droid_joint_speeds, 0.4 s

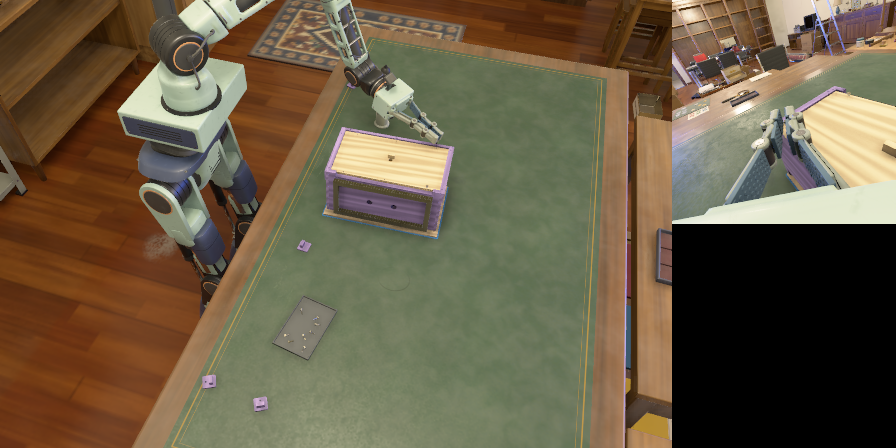R joints -52 66 -12 100 -100 65 -13, 617 182 957, 86 -46 -20, -47 -88 1, 6. Torso joints 447. Base. Camera 738 -1001 2000, -20 60 -77, 95 31 -1

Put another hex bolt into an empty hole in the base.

[-0.01, 0.08, 0.00, -0.05, -0.02, 0.02, 0.05, 1.00, 0.000, 0.000, 0.000, 0.000]
